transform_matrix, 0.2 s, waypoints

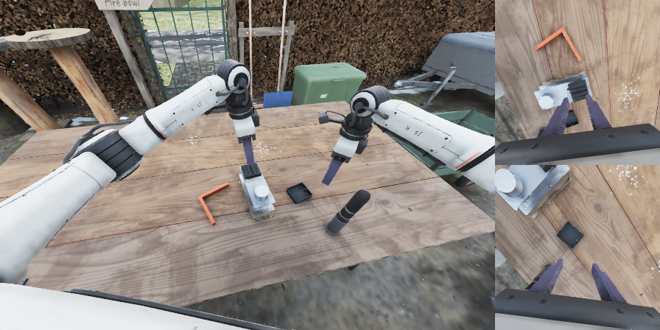R 564 -211 144, 0 0 -100, 91 -42 0, 71. L 556 71 192, 6 -13 -99, 95 32 1, 42. Base. Head 9 47. Camera 149 12 589, 67 11 -73, 16 -99 0
right matrix: 0.418 0.909 0.000 0.564 0.909 -0.418 -0.003 -0.211 -0.003 0.001 -1.000 0.144; gripper: 0.071
left matrix: -0.318 0.947 0.056 0.556 0.937 0.322 -0.134 0.071 -0.145 0.010 -0.989 0.192; gripper: 0.042
base: 0.000 0.000 0.000
head: 0.157 0.822

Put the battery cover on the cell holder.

right matrix: 0.658 0.753 -0.001 0.562 0.753 -0.658 -0.003 -0.169 -0.003 0.002 -1.000 0.121; gripper: 0.100
left matrix: -0.129 0.992 0.018 0.531 0.986 0.130 -0.103 0.105 -0.105 0.005 -0.994 0.217; gripper: 0.071
head: 0.156 0.821
